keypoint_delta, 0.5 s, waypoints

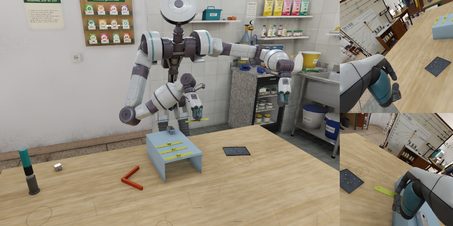R 154 550 1264, 2 100 -8, 17 -8 -98, 0, tips 24 46 132, 27 70 135, 9 56 79. L 663 478 1308, 0 100 0, 18 0 98, 1, tips 24 -43 133, 27 -74 135, 9 -54 92. Base. Camera 752, 0 37 93, 100 1 0

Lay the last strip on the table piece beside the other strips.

R432482458501501504504500495t502507497i501494497m500500500 L500500500500500505499500496t500500500i499500500m500500500
